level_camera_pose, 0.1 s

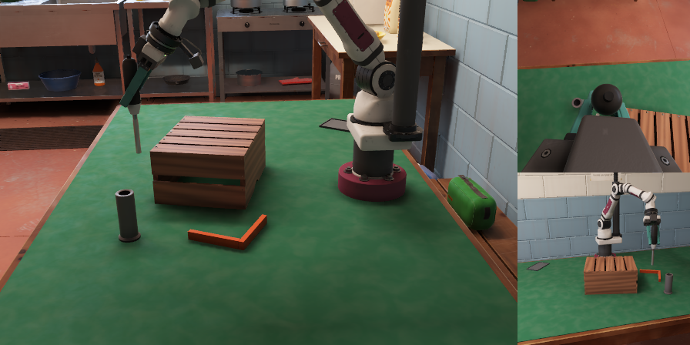R -284 328 1209, -56 82 8, 13 -1 99, 31. Camera 1376, -1 39 92, 100 2 0
R429582552444582508513499599031

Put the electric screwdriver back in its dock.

R426585539444582506512500599000
